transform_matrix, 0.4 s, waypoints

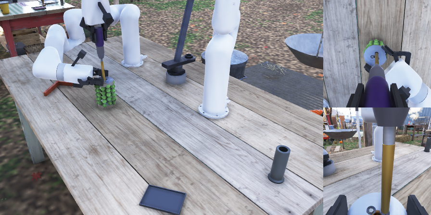R 403 7 129, -76 64 -12, 64 77 0, 76. L 402 21 313, 0 0 -100, 100 0 0, 34. Camera 860 1068 644, -50 -70 -51, -81 59 0
right matrix: -0.091 0.640 -0.763 0.403 0.079 0.768 0.635 0.007 0.993 -0.002 -0.120 0.129; gripper: 0.076
left matrix: 0.002 1.000 0.001 0.402 1.000 -0.002 -0.002 0.021 -0.002 0.001 -1.000 0.313; gripper: 0.034

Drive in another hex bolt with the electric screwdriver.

right matrix: -0.092 0.640 -0.763 0.402 0.078 0.768 0.635 0.007 0.993 -0.001 -0.120 0.129; gripper: 0.060
left matrix: 0.002 1.000 0.002 0.402 1.000 -0.002 -0.002 0.020 -0.002 0.002 -1.000 0.305; gripper: 0.018
